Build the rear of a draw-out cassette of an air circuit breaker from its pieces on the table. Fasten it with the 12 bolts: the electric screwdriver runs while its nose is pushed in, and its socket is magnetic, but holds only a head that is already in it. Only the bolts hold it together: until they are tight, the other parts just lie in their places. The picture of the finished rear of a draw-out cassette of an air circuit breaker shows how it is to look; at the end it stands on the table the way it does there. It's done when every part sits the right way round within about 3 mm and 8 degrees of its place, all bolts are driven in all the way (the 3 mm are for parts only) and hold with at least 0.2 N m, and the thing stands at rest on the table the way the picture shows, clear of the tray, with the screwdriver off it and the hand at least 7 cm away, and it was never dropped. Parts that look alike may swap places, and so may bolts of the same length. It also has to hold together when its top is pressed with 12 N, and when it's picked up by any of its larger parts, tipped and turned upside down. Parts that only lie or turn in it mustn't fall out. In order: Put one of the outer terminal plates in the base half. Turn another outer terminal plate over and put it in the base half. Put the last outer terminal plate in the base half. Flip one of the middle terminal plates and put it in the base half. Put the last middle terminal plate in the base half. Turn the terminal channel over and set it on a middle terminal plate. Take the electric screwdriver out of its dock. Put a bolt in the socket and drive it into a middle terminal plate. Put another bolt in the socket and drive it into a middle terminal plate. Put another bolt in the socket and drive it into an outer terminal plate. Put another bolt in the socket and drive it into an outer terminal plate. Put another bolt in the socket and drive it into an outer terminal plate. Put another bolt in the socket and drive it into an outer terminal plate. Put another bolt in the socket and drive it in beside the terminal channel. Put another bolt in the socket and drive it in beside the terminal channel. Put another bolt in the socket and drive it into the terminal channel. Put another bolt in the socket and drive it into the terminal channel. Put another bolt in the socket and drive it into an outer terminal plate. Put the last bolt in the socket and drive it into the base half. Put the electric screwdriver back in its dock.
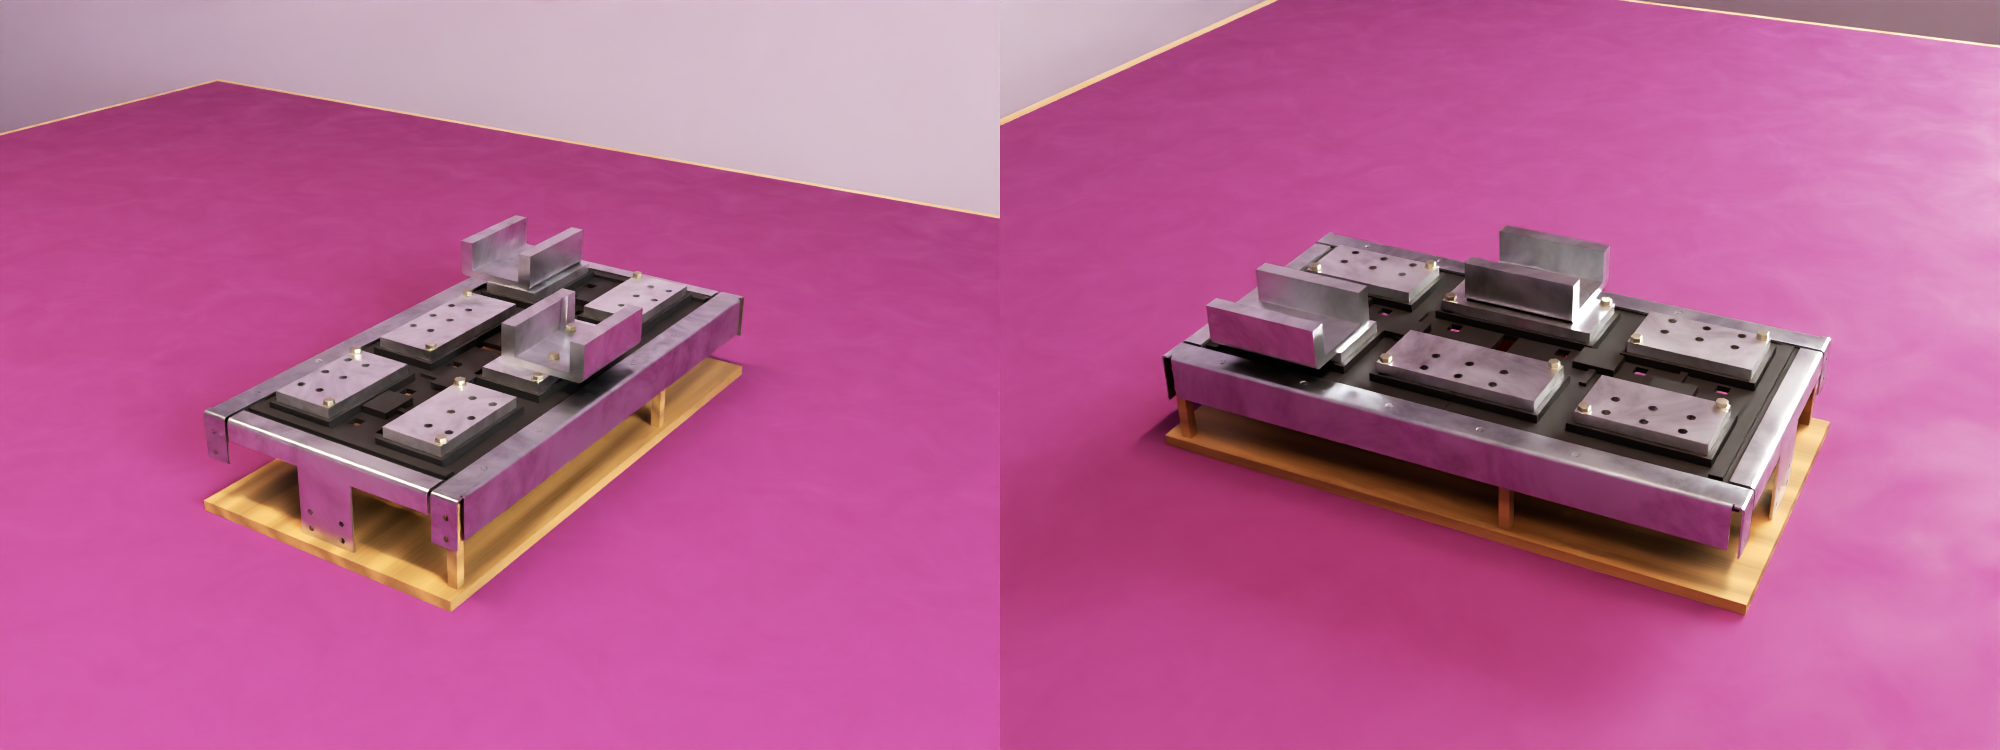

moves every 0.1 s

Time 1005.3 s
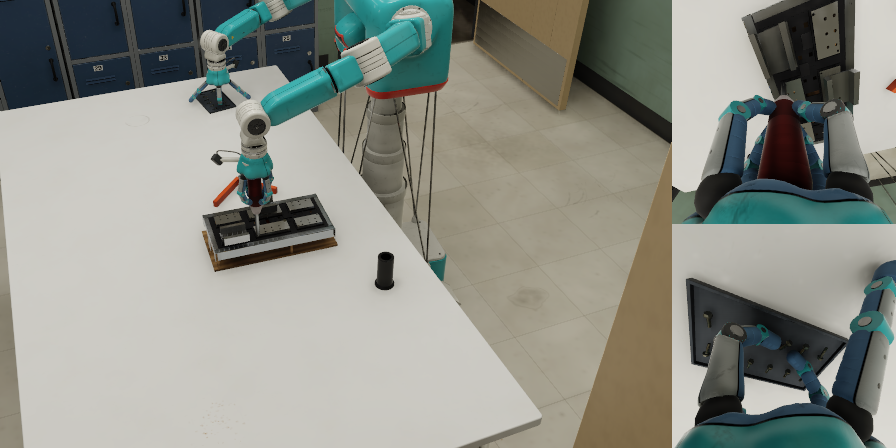C538 R403807819500600499514499401014t500486611i596500609m500514611r404500608e449743874 L453763619498600500427498569026t500521622i520500622m500481622r481500622e517688646

Rt500505500 Lt502470479i460508466m511529481r528511482
Rt500505500m500494500 Lt502470480i460508466m511529481r528511482
R501501500t500504500m500495500 Lt502470480i460508466m511529481r528511482
Rt500504501m500496501 Lt502470480i460508466m511529481r528511482
Rt500504501m500496501 Lt502470479i460508466m511529481r528511482
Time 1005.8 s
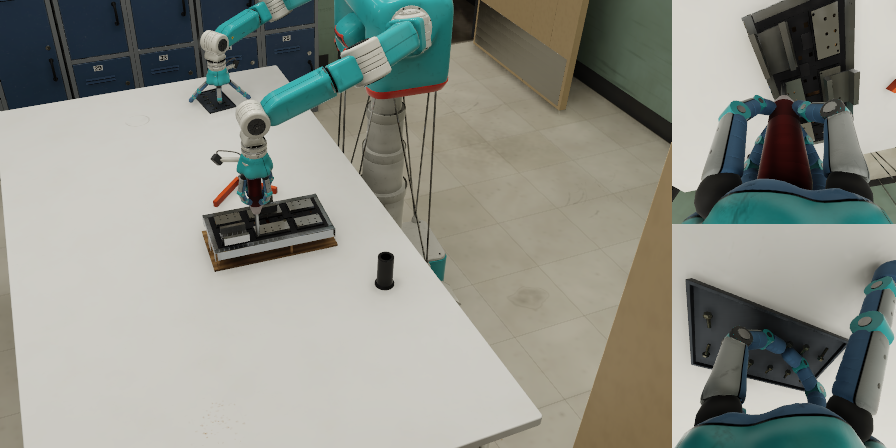C538 R403807819500600499514499401000t500494611i596500609m500506611r404500608e449743874 L453763619498600500427498569026t500521622i520500622m500481622r481500622e517688646

Rt500500499m500498499 Lt502470479i460508466m511529481r528511482
Rt500502498i499500501m500495496r502500502 Lt502470480i460508466m511529481r528511482
Rt500504497i498500501m500493495r503500503 Lt502470480i460508466m511529481r528511482
Ri498500502m500494497r504500503 Lt502470480i460508467m511529481r528511483
Rr504500503 Lt502470480i460508467m511529481r528511483
